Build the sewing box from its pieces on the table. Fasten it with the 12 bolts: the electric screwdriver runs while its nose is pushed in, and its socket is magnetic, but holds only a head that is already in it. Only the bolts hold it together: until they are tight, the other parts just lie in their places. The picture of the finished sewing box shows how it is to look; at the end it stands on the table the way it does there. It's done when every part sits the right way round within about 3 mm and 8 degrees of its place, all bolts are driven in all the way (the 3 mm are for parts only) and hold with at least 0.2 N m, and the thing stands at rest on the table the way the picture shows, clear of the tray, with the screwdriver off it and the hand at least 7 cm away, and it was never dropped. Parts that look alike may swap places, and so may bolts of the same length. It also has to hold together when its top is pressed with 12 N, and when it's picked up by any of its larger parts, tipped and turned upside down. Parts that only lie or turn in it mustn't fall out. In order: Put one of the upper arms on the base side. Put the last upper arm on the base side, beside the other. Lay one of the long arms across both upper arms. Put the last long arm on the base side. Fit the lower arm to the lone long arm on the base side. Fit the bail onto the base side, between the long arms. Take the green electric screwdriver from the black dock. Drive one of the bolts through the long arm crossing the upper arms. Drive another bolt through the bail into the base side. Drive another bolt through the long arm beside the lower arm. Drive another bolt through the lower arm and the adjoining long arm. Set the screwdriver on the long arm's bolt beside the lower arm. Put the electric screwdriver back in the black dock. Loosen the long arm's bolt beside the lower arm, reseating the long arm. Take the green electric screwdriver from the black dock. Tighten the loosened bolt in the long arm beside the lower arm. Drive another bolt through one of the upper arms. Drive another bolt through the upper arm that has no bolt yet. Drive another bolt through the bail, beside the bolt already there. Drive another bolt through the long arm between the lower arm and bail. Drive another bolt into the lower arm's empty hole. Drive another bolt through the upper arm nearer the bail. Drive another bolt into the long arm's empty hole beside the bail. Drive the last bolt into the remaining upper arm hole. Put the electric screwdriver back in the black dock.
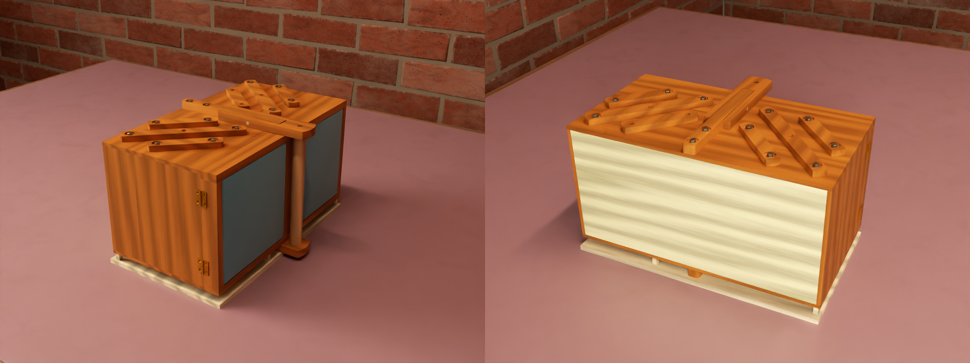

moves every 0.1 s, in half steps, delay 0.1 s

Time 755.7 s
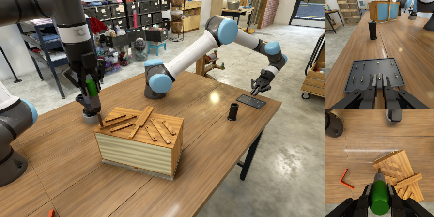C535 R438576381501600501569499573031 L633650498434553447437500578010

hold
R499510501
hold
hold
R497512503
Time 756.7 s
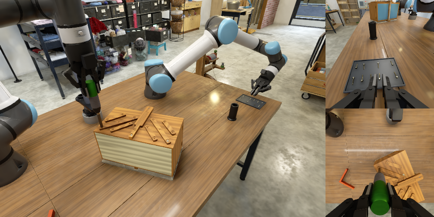C535 R438577381501600500569500573031 L633650498434553447437500578010

R501508501
hold
hold
hold
R501508501
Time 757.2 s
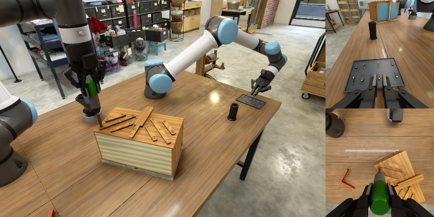C535 R438577381499600500569500573031 L633650498434553447437500578010

R501508499
hold
hold
hold
R500510500
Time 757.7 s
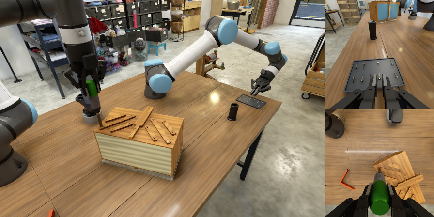C535 R438577381499600502569499573031 L633650498434553447437500578010

hold
hold
hold
hold
hold
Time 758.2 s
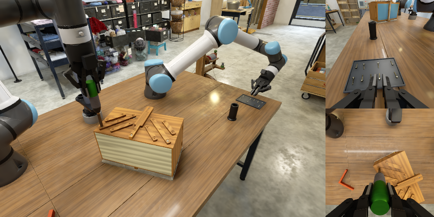C535 R438577381501600502569498573031 L633650498434553447437500578010

hold
hold
hold
R499512501
R499512501
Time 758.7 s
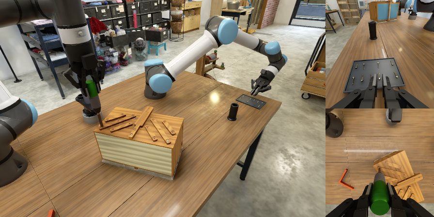C535 R438577381501600500569499573031 L633649498434553447437500578010

hold
hold
hold
hold
R499514501
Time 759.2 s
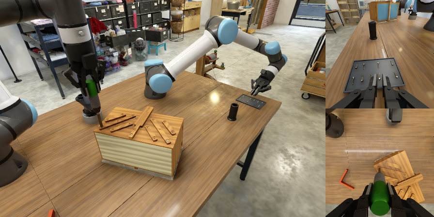C535 R438576381500600501569499573031 L633650498434553447437500578010

hold
R499514501
hold
hold
hold
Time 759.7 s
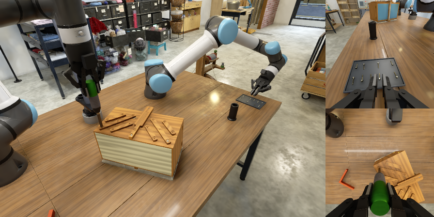C535 R438577381500600501569499573031 L633650498434553447437500578010

hold
hold
hold
hold
hold
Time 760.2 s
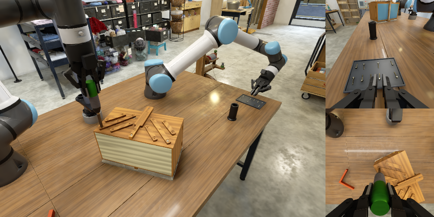C535 R438577381500600501569499573031 L633650498434553447437500578010

hold
hold
hold
hold
hold
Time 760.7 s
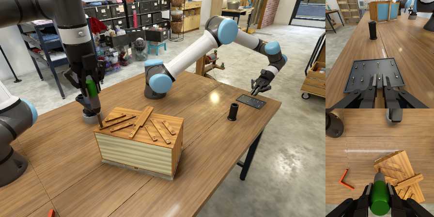C535 R438577381500600501569499573031 L633650498434553447437500578010

hold
hold
hold
hold
hold
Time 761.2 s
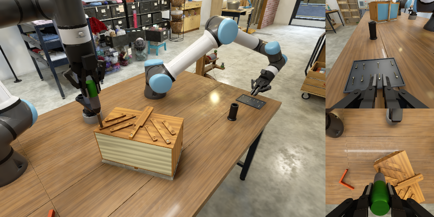C535 R438577381500600501569499573031 L633650498434553447437500578010

hold
hold
hold
hold
hold
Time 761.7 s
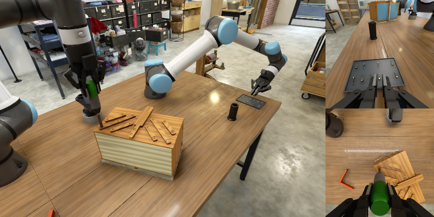C535 R438577381500600501569499573031 L633650498434553447437500578010

hold
hold
hold
hold
hold
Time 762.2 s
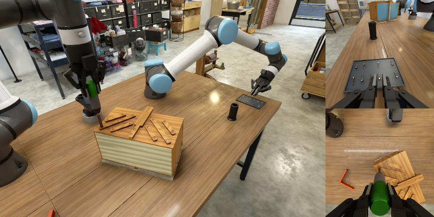C535 R438577381500600501569499573031 L633650498434553447437500578010

hold
hold
hold
hold
hold
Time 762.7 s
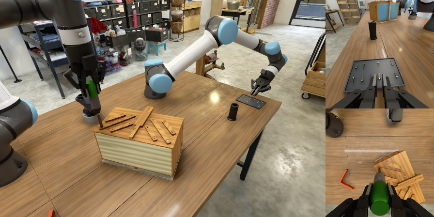C535 R438577381500600501569499573031 L633650498434553447437500578010

hold
hold
hold
hold
hold
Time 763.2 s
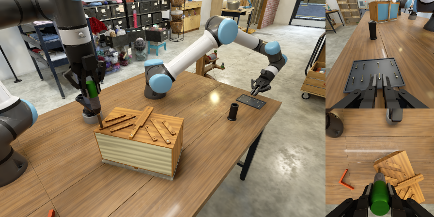C535 R438577381500600501569499573031 L633650498434553447437500578010

hold
hold
hold
hold
hold
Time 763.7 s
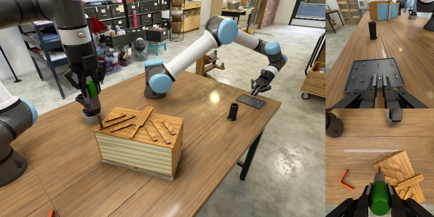C535 R438577381500600501569499573031 L633650498434553447437500578010

hold
hold
hold
hold
hold
